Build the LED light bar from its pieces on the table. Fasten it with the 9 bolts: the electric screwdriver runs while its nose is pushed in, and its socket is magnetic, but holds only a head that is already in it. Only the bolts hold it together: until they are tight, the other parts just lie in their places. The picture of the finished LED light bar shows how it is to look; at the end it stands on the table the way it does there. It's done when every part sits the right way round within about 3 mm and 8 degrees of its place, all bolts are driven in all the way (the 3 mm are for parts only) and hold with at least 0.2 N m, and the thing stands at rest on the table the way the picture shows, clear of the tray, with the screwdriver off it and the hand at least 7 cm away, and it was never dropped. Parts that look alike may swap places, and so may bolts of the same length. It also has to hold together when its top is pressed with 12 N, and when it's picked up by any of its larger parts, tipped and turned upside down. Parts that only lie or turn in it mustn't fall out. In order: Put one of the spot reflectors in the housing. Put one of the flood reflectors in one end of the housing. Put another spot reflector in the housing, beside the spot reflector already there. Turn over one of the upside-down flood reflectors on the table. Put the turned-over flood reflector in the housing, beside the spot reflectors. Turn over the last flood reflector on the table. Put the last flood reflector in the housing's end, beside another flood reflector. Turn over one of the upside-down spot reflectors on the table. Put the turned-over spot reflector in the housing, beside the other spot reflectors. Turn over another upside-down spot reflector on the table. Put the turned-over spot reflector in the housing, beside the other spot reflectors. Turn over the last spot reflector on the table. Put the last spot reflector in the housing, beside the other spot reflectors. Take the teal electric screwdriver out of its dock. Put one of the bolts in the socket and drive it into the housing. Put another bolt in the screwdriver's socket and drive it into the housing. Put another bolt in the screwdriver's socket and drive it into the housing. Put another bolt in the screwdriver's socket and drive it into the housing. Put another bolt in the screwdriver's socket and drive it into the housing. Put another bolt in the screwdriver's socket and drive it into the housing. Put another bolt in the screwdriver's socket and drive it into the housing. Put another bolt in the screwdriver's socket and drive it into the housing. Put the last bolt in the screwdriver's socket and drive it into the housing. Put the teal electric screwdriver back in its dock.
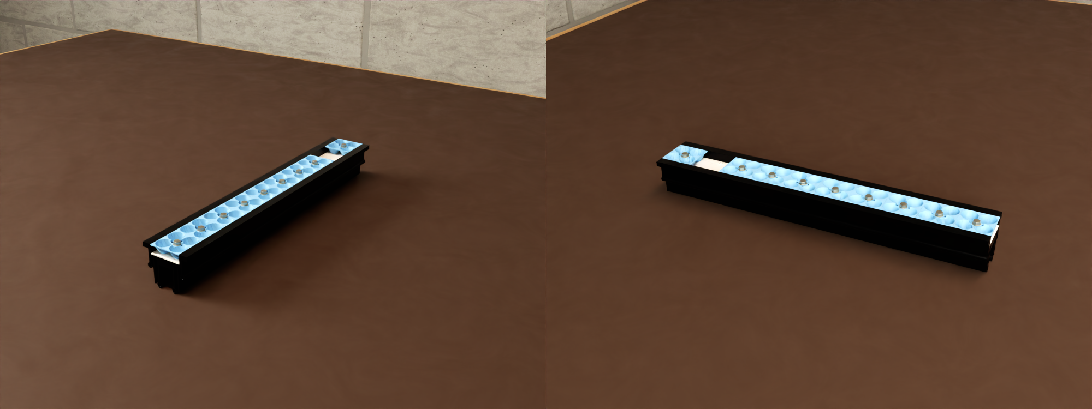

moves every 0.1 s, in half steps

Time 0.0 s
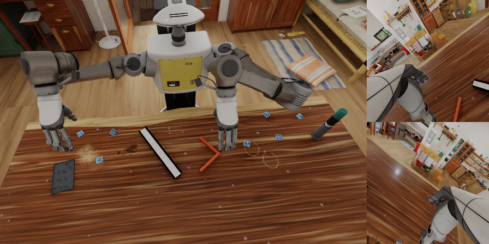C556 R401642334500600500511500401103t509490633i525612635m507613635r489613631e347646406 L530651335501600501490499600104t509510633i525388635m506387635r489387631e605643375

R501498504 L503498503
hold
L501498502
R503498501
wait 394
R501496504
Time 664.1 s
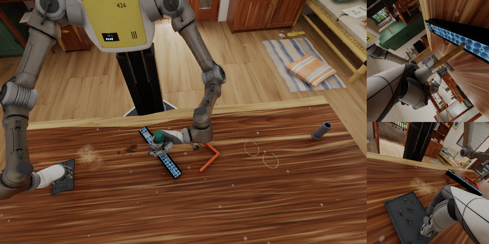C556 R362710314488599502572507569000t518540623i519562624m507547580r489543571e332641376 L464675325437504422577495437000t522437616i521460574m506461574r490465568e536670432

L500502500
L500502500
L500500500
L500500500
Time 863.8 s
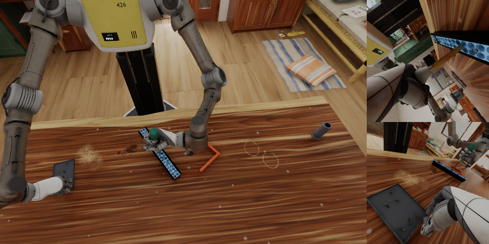C556 R365711303489599504585507551000t518540623i519562624m507547580r489543571e345636368 L455678333418505442557496418000t522437616i522460574m506461573r490464567e535666424

hold
hold
hold
hold
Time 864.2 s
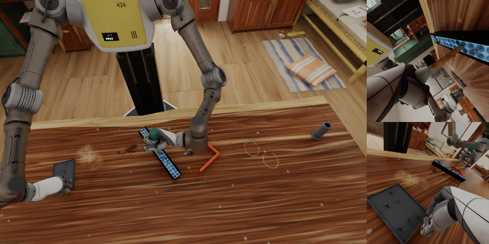C556 R365711303489599504586507551000t518540623i519562624m507547580r489543571e345636368 L455678333418505442557496418000t522437616i521460574m506461573r490464567e535666424

hold
hold
hold
hold
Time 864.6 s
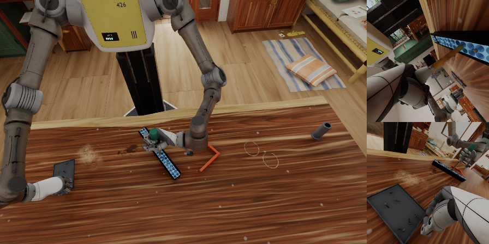C556 R365711303489599504585507551000t518540623i519562624m507547580r489543571e345636368 L455678333418505442557496418000t522437616i521460574m506461573r490464567e535666424

hold
hold
hold
hold
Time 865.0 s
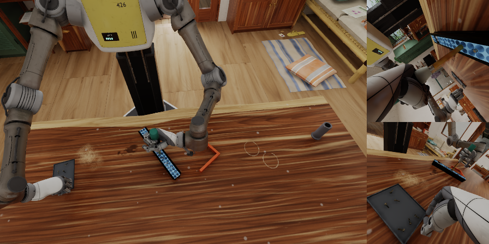C556 R365711303489599504585507551000t518540623i519562624m507547580r489543571e345636368 L455678333419505442558496418000t522437616i521460574m506461573r490464567e535666424

hold
hold
Lm501489491
hold
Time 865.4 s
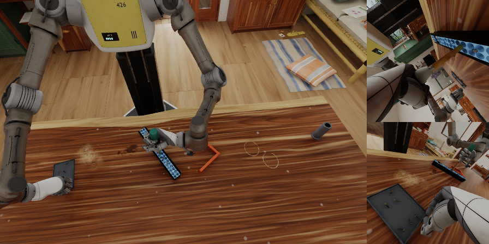C556 R365711303489599504586507551000t518540623i519562624m507547580r489543571e345636368 L455678333418505442558496418000t522437616i521460574m506461573r490464567e535666424

hold
Lm500489491
Li501493487
hold
